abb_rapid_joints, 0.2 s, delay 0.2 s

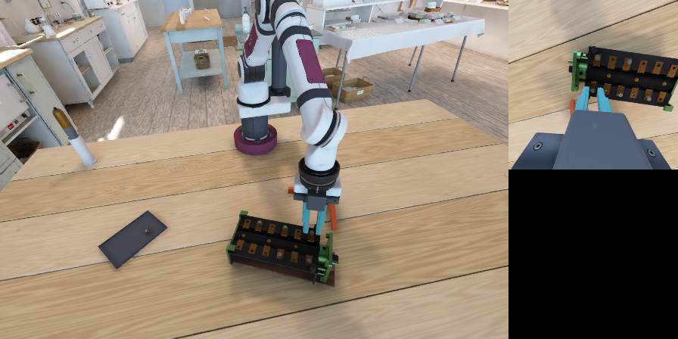R joints -4 44 81 -14 59 10, 493 40 104, 7 3 -100, -38 -92 -6, 15. Camera 762 -117 539, -74 10 -66, 17 98 -4
MoveAbsJ [-4.0,44.2,81.2,-14.1,58.6,9.9], vmax, fine, tool0;
g_MoveTo 15.0;

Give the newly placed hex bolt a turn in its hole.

MoveAbsJ [-3.4,42.9,86.8,-9.4,49.8,14.8], vmax, fine, tool0;
g_MoveTo 14.4;
